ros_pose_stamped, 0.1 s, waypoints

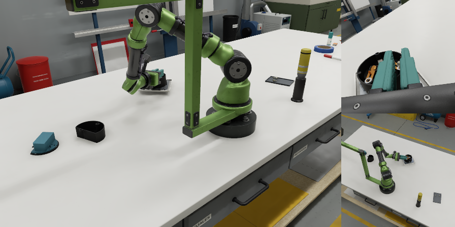R 407 -13 851, 40 -91 -10, -91 -41 0, 13. Camera -573 751 1269, 69 -58 -44, -65 -76 -2
pose: {position: {x: 0.4069, y: -0.0127, z: 0.8506}, orientation: {x: 0.620, y: -0.404, z: 0.564, w: 0.366}}
gripper: {position: 0.0129}

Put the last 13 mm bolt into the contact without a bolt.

pose: {position: {x: 0.3991, y: -0.0161, z: 0.8601}, orientation: {x: 0.608, y: -0.443, z: 0.559, w: 0.350}}
gripper: {position: 0.0459}
